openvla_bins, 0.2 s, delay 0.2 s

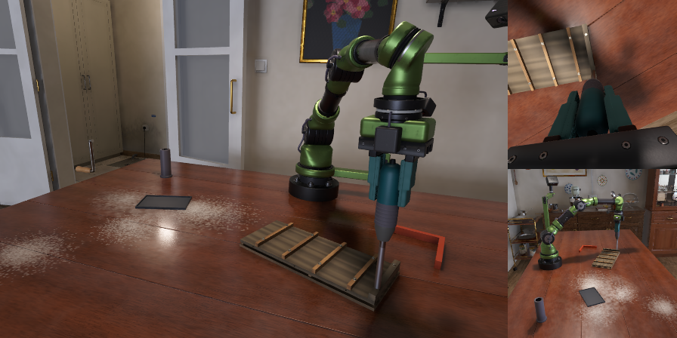R 218 41 497, 3 96 29, 76 17 -63, 34. Camera 371, 3 -96 -27

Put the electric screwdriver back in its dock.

119 127 137 116 133 115 68
